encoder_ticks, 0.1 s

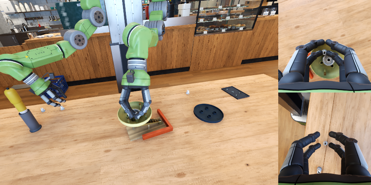R joints 50 -5 49 44 136 147 63, 339 -415 57, -8 46 -88, 98 18 1, 22, tips 19 -19 147, 18 19 146, -18 19 147, -18 -20 146. L joints -24 8 42 51 24 -88 120, 630 -37 139, 43 -15 -89, -34 -94 0, 1, tips 18 10 145, 18 -8 144, -18 -12 145, -18 12 145. Torso joints 764. Base. Camera 971 -53 437, -84 8 -53, 14 99 -7
2619,1992,2604,2551,3593,3717,2768,22,19,-19,147,18,19,146,-18,19,147,-18,-20,146,1777,2140,2521,2631,2319,1052,3412,1,18,10,145,18,-8,144,-18,-12,145,-18,12,145,764,0,0,2048

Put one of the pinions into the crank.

2619,1992,2604,2550,3593,3717,2768,23,19,-19,147,18,20,147,-18,19,147,-18,-19,147,1776,2139,2515,2630,2315,1062,3409,1,18,10,145,18,-8,144,-18,-7,143,-18,7,143,764,0,0,2048
